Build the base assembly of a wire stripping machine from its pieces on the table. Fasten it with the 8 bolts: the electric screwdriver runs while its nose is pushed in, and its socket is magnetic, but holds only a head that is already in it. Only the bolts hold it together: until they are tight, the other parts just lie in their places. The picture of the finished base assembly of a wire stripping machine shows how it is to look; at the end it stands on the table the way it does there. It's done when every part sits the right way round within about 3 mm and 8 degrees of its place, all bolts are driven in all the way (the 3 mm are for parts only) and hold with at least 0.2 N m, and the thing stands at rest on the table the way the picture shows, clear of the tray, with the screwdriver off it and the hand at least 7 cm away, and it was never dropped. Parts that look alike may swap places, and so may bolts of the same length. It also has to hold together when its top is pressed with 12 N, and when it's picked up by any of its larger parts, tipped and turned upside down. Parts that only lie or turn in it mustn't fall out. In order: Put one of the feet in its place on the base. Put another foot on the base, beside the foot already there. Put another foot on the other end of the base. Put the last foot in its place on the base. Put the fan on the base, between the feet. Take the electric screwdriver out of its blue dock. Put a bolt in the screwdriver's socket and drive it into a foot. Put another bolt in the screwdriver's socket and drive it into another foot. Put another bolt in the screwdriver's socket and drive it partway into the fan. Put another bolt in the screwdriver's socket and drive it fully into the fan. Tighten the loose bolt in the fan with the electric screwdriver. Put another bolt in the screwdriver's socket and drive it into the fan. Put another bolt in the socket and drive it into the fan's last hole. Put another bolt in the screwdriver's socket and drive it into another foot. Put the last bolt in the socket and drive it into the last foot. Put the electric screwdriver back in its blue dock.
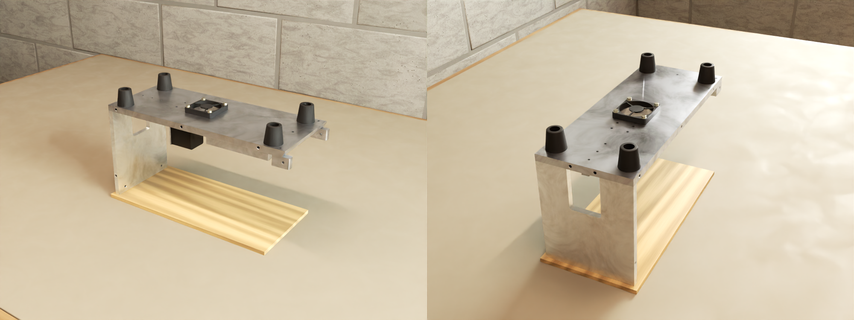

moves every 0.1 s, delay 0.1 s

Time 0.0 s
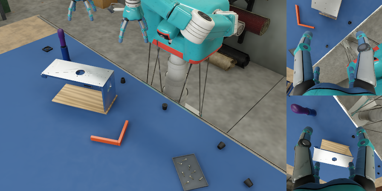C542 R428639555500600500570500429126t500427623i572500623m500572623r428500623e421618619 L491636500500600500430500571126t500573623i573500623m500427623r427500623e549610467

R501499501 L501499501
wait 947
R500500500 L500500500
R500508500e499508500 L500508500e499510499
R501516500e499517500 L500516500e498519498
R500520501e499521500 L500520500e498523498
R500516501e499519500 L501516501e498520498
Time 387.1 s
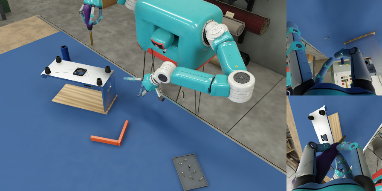C542 R439643540477590462594530514024t500479621i517500618m500516619r479500620e418614623 L499704493456580540463525410007t500510611i596500609m500490611r404500609e587655439

Rt499524485i484489491m489486492r534492473 L496503512474534503500
Rt499524485i484489491m489486492r534492473 L496504512475535502500
Rt499524485i484489491m489486492r534492473 L497504511477537500500
Rt499524485i484489491m489486492r534492473 L497504511479538499500
Rt499524485i484489491m489486492r534492473 L497505512480539498500e461488510
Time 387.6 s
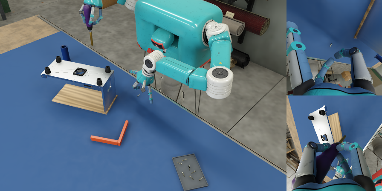C542 R438643540477590462594530514024t500479621i517500618m500516619r479500620e418614623 L497707499476594524412489453007t500510611i596500609m500490611r404500609e567651441

Rt499524485i484489491m489486492r534492473 L497506512482539497500
Rt499524485i484489491m489486492r534492473 L497506511484539495500
Rt499524485i484489491m489486492r534492473 L498508510486537494500
Rt499524485i484489491m489486492r534492473 L497509509489532494500
Rt499524485i484489491m489486492r534492473 L498508507492525495500
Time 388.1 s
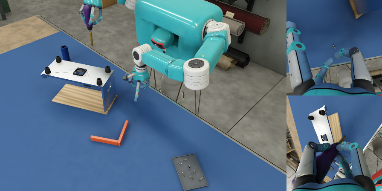C542 R438643540477590462594530514024t500479621i517500618m500516619r479500620e418613623 L496713504495600506403494525007t500510611i596500609m500490611r404500609e547648449

Rt499524485i484489491m489486492r534492473 L499507506494518496500
Rt499524485i484489491m489486492r534492473 L499506504497511498500
Rt499524485i484489491m489486492r534492473 L500504503499506499500
Rt499524485i484489491m489486492r534492473
Rt499524485i484489491m489486492r534492473
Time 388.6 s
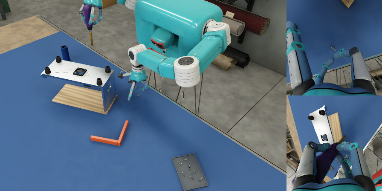C542 R439643540477590462594530514024t500479621i517500618m500516619r479500620e418613623 L495716506500600500410500544007t500510611i596500609m500490611r404500609e542648452

Rt499524485i484489491m489486492r534492473
Rt499524485i484489491m489485492r534492473
Rt499524485i484489491m489485492r534492473
Rt499524485i484489491m489486492r534492473
Rt499524485i484489491m489486492r534492472
Rt499524485i484489491m489485492r534492473
Rt499524485i484489491m489485492r534492473
Rt499524485i484489491m489485492r534492473
Rt499524485i484489491m489485492r534492473
Rt499524485i484489491m489485492r534492473
Rt499524485i484489491m489485492r534492473
Rt499524485i484489491m489485492r534492473
Rt499524485i484489491m489485492r534492473
Rt499524485i484489491m489485492r534492473
Rt499524485i484489491m489485492r534492473
Rt499524485i484489491m489485492r534492473
Rt499524485i484489491m489485492r534492473
Rt499524485i484489491m489485492r534492473
Rt499524485i484489491m489485492r534492473
Rt499524485i484489491m489485492r534492473
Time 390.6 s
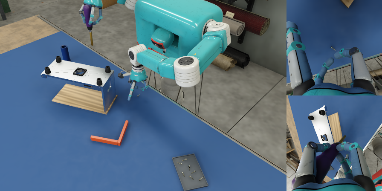C542 R438643540477590462594530514024t500479621i517500618m500516619r479500620e418613623 L495716506500600500410500544007t500510611i596500609m500490611r404500609e542648452

Rt499524485i484489491m489485492r534492473
Rt499524485i484489491m489485492r534492473
Rt499524485i484489491m489485492r534492473
Rt499524485i484489491m489485492r534492473
Rt499524485i484489490m489485491r534492472
Rt499524485i484489490m489485491r534492472
Rt499524485i484489491m489485492r534492473
Rt499524485i484489491m489485492r534492473
Rt499524485i484489491m489485492r534492473
Rt499524485i484489491m489485492r534492473
Rt499524485i484489491m489485492r534492473
Rt499524485i484489491m489485492r534492473
Rt499524485i484489491m489485492r534492473
Rt499524485i484489491m489485492r534492473
Rt499524485i484489491m489485492r534492473
Rt499524485i484489491m489485492r534492473
Rt499524485i484489491m489485492r534492473
Rt499524485i484489491m489485492r534492473
Rt499524485i484489491m489485492r534492473
Rt499524485i484489491m489485492r534492473
Rt499524485i484489491m489485492r534492473
Rt499524485i484489491m489485492r534492473
Rt499524485i484489491m489485492r534492473
Rt499524485i484489491m489485492r534492473
Rt499524485i484489491m489485492r534492473
Rt499524485i484489491m489485492r534492473
Rt499524485i484489491m489485492r534492473
Rt499524485i484489491m489485492r534492473
Rt499524485i484489491m489485492r534492473
Rt499524485i484489491m489485492r534492473
Rt499524485i484489491m489485492r534492473
Rt499524485i484489491m489485492r534492473
Rt499524485i484489491m489485492r534492473
Rt499524485i484489491m489485492r534492473
Rt499524485i484489491m489485492r534492473
Rt499524485i484489491m489485492r534492473
Rt499524485i484489491m489485492r534492473
Rt499524485i484489491m489485492r534492473
Rt499524485i484489491m489485492r534492473
Rt499524485i484489491m489485492r534492473
Rt499524485i484489491m489485492r534492473
Rt499524485i484489491m489485492r534492473
Rt499524485i484489491m489485492r534492473
Rt499524485i484489491m489485492r534492473
Rt499524485i484489491m489485492r534492473
Rt499524485i484489491m489485492r534492473
Rt499524485i484489491m489485492r534492473
Rt499524485i484489491m489485492r534492473
Rt499524485i484489491m489485492r534492473
Rt499524485i484489491m489485492r534492473
Rt499524485i484489491m489485492r534492473
Rt499524485i484489491m489485492r534492473
Rt499524485i484489491m489485492r534492473
Rt499524485i484489491m489485492r534492473
Rt499524485i484489491m489485492r534492473
Rt499524485i484489491m489485492r534492473
Rt499524485i484489491m489485492r534492473
Rt499524485i484489491m489485492r534492473
Rt499524485i484489491m489485492r534492473
Rt499524485i484489491m489485492r534492473
Rt499524485i484489491m489485492r534492473
Rt499524485i484489491m489485492r534492473
Rt499524485i484489491m489485492r534492473
Rt499524485i484489491m489485492r534492473
Rt499524485i484489491m489485492r534492473
Rt499524485i484489491m489485492r534492473
Rt499524485i484489491m489485492r534492473
Rt499524485i484489491m489485492r534492473
Rt499524485i484489491m489485492r534492473
Rt499524485i484489491m489485492r534492473
Rt499524485i484489491m489485492r534492473
Rt499524485i484489491m489485492r534492473
Rt499524485i484489491m489485492r534492473
Rt499524485i484489491m489485492r534492473
Rt499524485i484489491m489485492r534492473 L501500500
Rt499524485i484489491m489485492r534492473 L501502500
Rt499524485i484489491m489485492r534492473 L502506500
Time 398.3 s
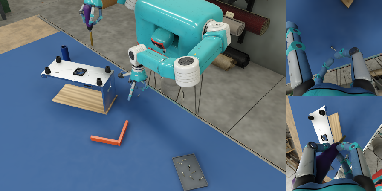C542 R438643540477590462594530514024t500479621i517500618m500516619r479500620e418613623 L495717506500600500410500544007t500510611i596500609m500490611r404500609e542649452

Rt499524485i484489491m489485492r534492473 L502510501
Rt499524485i484489491m489485492r534492473 L502512501
Rt499524485i484489491m489485492r534492473 L502512500
Rt499524485i484489491m489485492r534492473 L501511500
Rt499524485i484489491m489485492r534492473 L501509501
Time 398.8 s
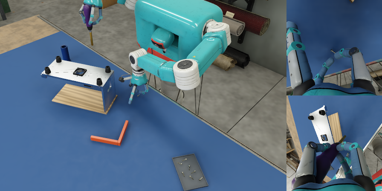C542 R438643540477590462594530514024t500479621i517500618m500516619r479500620e418613623 L496723505500600501410500544007t500510611i596500609m500490611r404500609e543653452

Rt499524485i484489491m489485492r534492473 L501507501
Rt499524485i484489491m489485492r534492473 L501504501
Rt499524485i484489491m489485492r534492473 L500502501
Rt499524485i484489491m489485492r534492473 L500501501
Rt499524485i484489491m489485492r534492473
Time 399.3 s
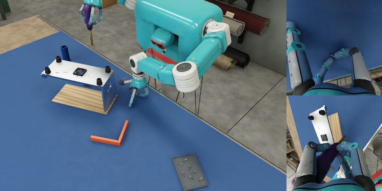C542 R439643540477590462594530514024t500479621i517500618m500516619r479500620e418613623 L496727506500600500410500544007t500510611i596500609m500490611r404500609e542655453

Rt499524485i484489491m489485492r534492473
Rt499524485i484489491m489485492r534492473
Rt499524485i484489491m489485492r534492473 Lt500501501
Rt499524485i484489491m489485492r534492473
Rt499524485i484489491m489485492r534492473
Rt499524485i484489491m489485492r534492473
Rt499524485i484489491m489485492r534492473
Rt499524485i484489491m489485492r534492473
Rt499524485i484489491m489485492r534492473 Lt500502501m500500501
Rt499524485i484489491m489485492r534492473
Rt499524485i484489491m489485492r534492473 L500500501
Rt499524485i484489491m489485492r534492473 Lt500496501m500505501
Rt499524485i484489491m489485492r534492473 Lm500505500
Rt499524485i484489491m489485492r534492473 Lt500495500m500505500
Rt499524485i484489491m489485492r534492473
Rt499524485i484489491m489485492r534492473 Lt500498498i499500501m500503497
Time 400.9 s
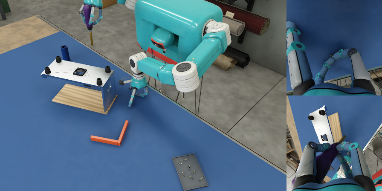C542 R438643540477590462594530514024t500479621i517500618m500516619r479500620e418613623 L496727506500600500410500544000t500506611i596500609m500494611r404500609e542655453

Rt499524485i484489491m489485492r534492473 Lt500497497i497500502m500505496r502500502
Rt499524485i484489491m489485492r534492473 Lt500497498i496500503r503500503
Rt499524485i484489491m489485492r534492473 Li496500504m500505497r504500503
Rt499524485i484489491m489485492r534492473 Li495500504r503500503
Rt499524485i484489491m489485492r534492473 Li495500504r503500502
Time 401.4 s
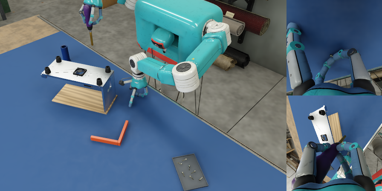C542 R439643540477590462594530514024t500479621i517500618m500516619r479500620e418613623 L496727506500600500410500544000t500506610i593500611m500494610r407500612e542655453

Rt499524485i484489491m489485492r534492473 Li495500504r504500503
Rt499524485i484489491m489485492r534492473 Li495500504
Rt499524485i484489491m489485492r534492473 Lr505500504
Rt499524485i484489491m489485492r534492473 L501499500
Rt499524485i484489491m489485492r534492473 L501497500i496500503
Rt499524485i484489491m489485492r534492473 L500493500m500506496r504500503
Rt499524485i484489491m489485492r534492473 L500487500t500496498i496500503m500507496
Rt499524485i484489491m489485492r534492473 L501481501t500496497i495500503m500507495r503500502e499485499
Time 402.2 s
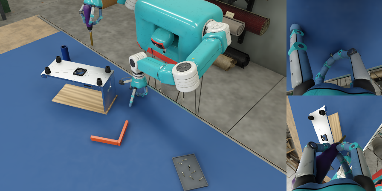C542 R438643540477590462594530514024t500479621i517500618m500516619r479500620e418613623 L496725506500600500410500544000t500506611i590500614m500495611r411500615e542654453

Rt499524485i484489491m489485492r534492473 L501480501t500495496i495500503m500508494r504500503
Rt499524485i484489491m489485492r534492473 L501484500t500494496i494500503m500509493r505500503
Rt499524485i484489491m489485492r534492473 L501489500i494500503m500510493
Rt499524485i484489491m489485492r534492473 L500494500i494500503
Rt499524485i484489491m489485492r534492473 Lt500494495i495500503r504500502
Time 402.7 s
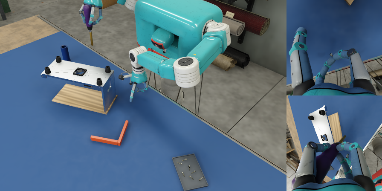C542 R439643540477590462594530514024t500479621i517500618m500516619r479500620e418614623 L496718506500600500410500544000t500505611i581500619m500495611r417500618e542649452

Rt499524485i484489491m489485492r534492473 Li496500502m500510492r505500502
Rt499524485i484489491m489485492r534492473 Li496500502r505500503
Rt499524485i484489491m489485492r534492473 Lr505500502
Rt499524485i484489491m489485492r534492473
Rt499524485i484489491m489485492r534492473
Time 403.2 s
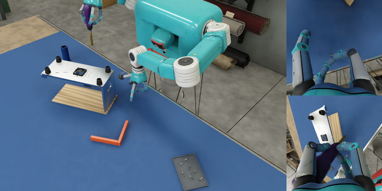C542 R438643540477590462594530514024t500479621i517500618m500516619r479500620e418614623 L496718506500600500410500544000t500505611i576500622m500495611r425500622e542649452

Rt499524485i484489491m489485492r534492473
Rt499524485i484489491m489485492r534492473
Rt499524485i484489491m489485492r534492473
Rt499524485i484489491m489485492r534492473
Rt499524485i484489491m489485492r534492473
Rt499524485i484489491m489485492r534492473
Rt499524485i484489491m489485491r534492473
Rt499524485i484489491m489485491r534492473
Rt499524485i484489491m489485492r534492473
Rt499524485i484489491m489485492r534492473
Rt499524485i484489491m489485492r534492473
Rt499524485i484489491m489485492r534492473
Rt499524485i484489491m489485492r534492473
Rt499524485i484489491m489485492r534492473
Rt499524485i484489491m489485491r534492473
Rt499524485i484489491m489485491r534492473
Rt499524485i484489491m489485492r534492473
Rt499524485i484489491m489485492r534492473
Rt499524485i484489491m489485492r534492473
Rt499524485i484489491m489485492r534492473
Rt499524485i484489491m489485491r534492473
Rt499524485i484489491m489485491r534492473
Rt499524485i484489491m489485492r534492473
Rt499524485i484489491m489485492r534492473
Rt499524485i484489491m489485492r534492473
Rt499524485i484489491m489485491r534492473
Rt499524485i484489491m489485491r534492473
Rt499524485i484489491m489485492r534492473
Rt499524485i484489491m489485492r534492473
Rt499524485i484489491m489485492r534492473
Rt499524485i484489491m489485491r534492473
Rt499524485i484489491m489485491r534492473
Rt499524485i484489491m489485492r534492473
Rt499524485i484489491m489485492r534492473
Rt499524485i484489491m489485492r534492473
Rt499524485i484489491m489485491r534492473
Rt499524485i484489491m489485491r534492473
Rt499524485i484489491m489485491r534492473
Rt499524485i484489491m489485492r534492473
Rt499524485i484489491m489485492r534492473
Rt499524485i484489491m489485492r534492473
Rt499524485i484489491m489485491r534492473 L501496500500499500500
Rt499524485i484489491m489485491r534492473 L502493499500497501500
Rt499524485i484489491m489485492r534492473 L502491498502492502500
Rt499524485i484489491m489485492r534492473 L503489497504486503500
Rt499524485i484489491m489485492r534492473 L503488495506480504500
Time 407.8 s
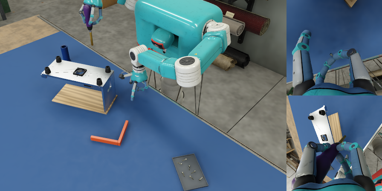C542 R438643540477590462594530514024t500479621i517500618m500516619r479500620e418614623 L496716505498600503406497535000t500505611i576500622m500495611r425500622e546648450

Rt499524485i484489491m489485491r534492473 L503488494508475505500
Rt499524485i484489491m489485491r534492473 L504489494510471506500
Rt499524485i484489491m489485492r534492473 L504491493511469506500
Rt499524485i484489491m489485492r534492473 L503491492513468504500
Rt499524485i484489491m489485492r534492473 L503491492514468503500
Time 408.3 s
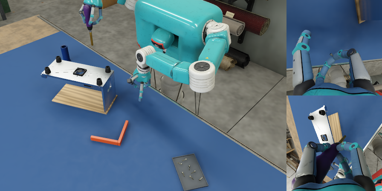C542 R439643540477590462594530514024t500479621i517500618m500516619r479500620e418614623 L497710501483597516403486482000t500505611i576500622m500495611r425500622e560650443

R503497498t499524485i484489491m489485492r534492473 L503492492515469503500
R507497495t499524485i484489491m489485491r534492473 L504493492516469502500
R512497490501498500500t499524485i484489491m489485491r534492473 L504493491517470500500e531505495
R516497485501496500500t499524485i484489491m489485492r534492473 L504493491519471500500
R522496478500494500500t499524485i484489491m489485492r534492473 L504494491520471499500
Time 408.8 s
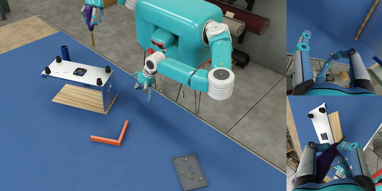C542 R442643537478590462594530517024t500479621i517500618m500516618r479500620e418612616 L498707497467589530431499428000t500505611i576500622m500495611r425500622e577654440

R528495472500492500500t499524485i484489491m489485492r534492473 L504495491520472498500
R531494467500490500500t499524485i484489491m489485491r534492473 L503493491521473497500
R534493464500488500500t499524485i484489491m489485491r534492473 L503494491523473497500
R535493464500488500500t499524485i484489491m489485492r534492473 L504494491524474496500e526503501
R534493466500488500500t499524485i484489491m489485492r534492473 L504494491524476495500
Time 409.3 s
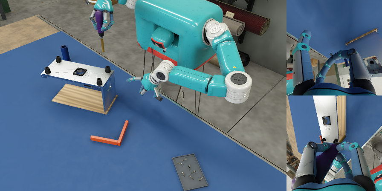C542 R458641519485590460589530534024t500479621i517500618m500516618r479500620e423610593 L500704492452576543477537410000t500505611i576500622m500495611r425500622e593657440

R533493466500488500500t499524485i484489491m489485492r534492473e519496464 L503494491525477494500
R533493466499488500500t499524485i484489491m489485491r534492473 L503494491526478494500
R533494466499488500500t499524485i484489491m489485491r534492473 L504495491527479493500t500495496
R533493467499488500500t499524485i484489491m489485492r534492473 L503495491528480492500
R533493469499489500500t499524485i484489491m489485492r534492473 L503495491528482492500
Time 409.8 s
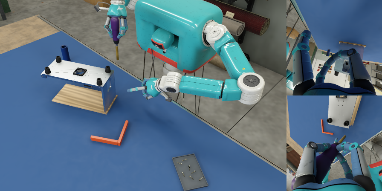C542 R476639499495590457579529553024t500479621i517500618m500516618r479500620e435609573 L501702487440559554520576438000t500505611i576500622m500495611r425500622e604661442

R533493470498490500500t499524485i484489491m489485492r534492473 L503495492529483492500
R528494474498492500500t499524485i484489491m489485492r534492473 L503494491529484491500
R521495479499494500500t499525485i484489491m489485492r534492473 L503495491530486490500
R515496485499496500500t499525485i484489491m489485492r534492473 L502495491531487490500
R510497490499497500500t499524485i484489490m489485491r534492473 L502495491531488490500
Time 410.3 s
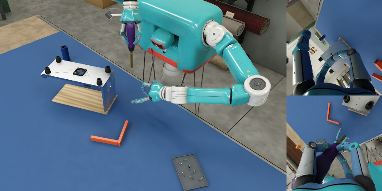C542 R491637484502590456570530565024t500479621i517500618m500516619r479500620e446609561 L502699481431538561547588498000t500505611i576500622m500495611r425500622e611667445

R505497495t499523486i484489491m489485492r534492474 L502495492531490489500
Rt499524485i484489490m489485491r534492473 L501495492532492489500
R501497501t499524485i484489491m489485492r534492473 L499495492532493489500
Rt499524485i484489491m489485492r534492473 L498495492532494489500
Rt499524485i484489490m489485491r534492473 L496495495529496490500
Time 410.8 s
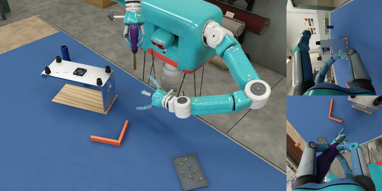C542 R492637482503590456569531566024t500479621i517500618m500516619r479500620e448609560 L502697476426515565560559554000t500505611i576500622m500495611r425500622e612674447

Rt499524485i484489490m489485491r534492473 L493496499525497491500
Rt499524485i484489490m489485491r534492473 L489496504520498493500
Rt499524485i484489491m489485491r534492473 L487495507515499495500
Rt499524485i484489491m489485491r534492473 L486496509509499497500
Rt499524485i484489491m489485491r534492473 L487497510
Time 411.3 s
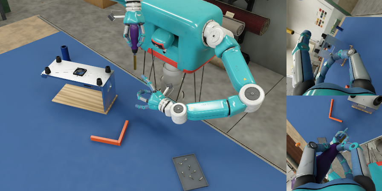C542 R492637482503589455569531566024t500479621i517500618m500516618r479500620e448609560 L496695477424500565563524574000t500505611i576500622m500495611r425500622e606679447

Rt499524485i484489491m489485492r534492473 L490498509501500500500
Rt499524485i484489491m489485492r534492473 L494499506
Rt499524485i484489491m489485491r534492473 L497499503m500510491
Rt499524485i484489491m489485491r534492473
Rt499524485i484489491m489485491r534492473
